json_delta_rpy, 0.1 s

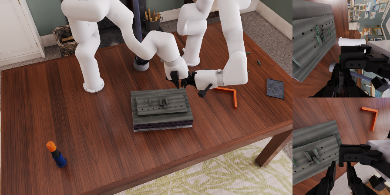R 412 61 987, 16 30 -94, 48 81 34, 26. L 397 103 972, -51 -79 -34, -17 -30 94, 7. Camera 1114 -387 1861, -60 23 -77, 35 94 1

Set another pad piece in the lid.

{"right": {"grip": 0.00}, "left": {"grip": 0.00}}
